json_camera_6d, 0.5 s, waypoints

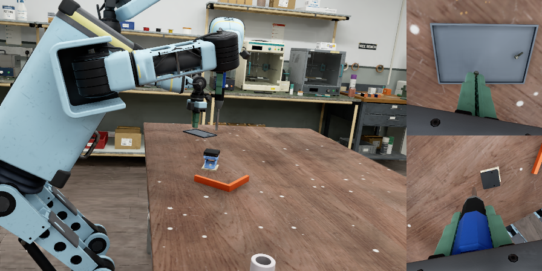R 59 -162 1320, -7 97 23, -19 21 -96, 33. L -40 -51 1819, -8 98 20, 56 21 -80, 2. Base. Camera 422, 7 -97 -23
{"right": {"position": [0.059, -0.162, 1.320], "rotation": [0.979, 0.115, -0.169, -0.191, 0.214, -0.958], "gripper": 0.033}, "left": {"position": [-0.040, -0.051, 1.819], "rotation": [0.824, -0.049, 0.564, 0.561, 0.208, -0.801], "gripper": 0.002}, "base": [0.000, 0.000, 0.000]}

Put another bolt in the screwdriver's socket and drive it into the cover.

{"right": {"position": [0.059, -0.163, 1.320], "rotation": [0.979, 0.115, -0.169, -0.191, 0.215, -0.958], "gripper": 0.001}, "left": {"position": [-0.015, -0.063, 1.715], "rotation": [0.989, 0.140, 0.046, 0.064, -0.127, -0.990], "gripper": 0.000}, "base": [0.000, 0.000, 0.000]}
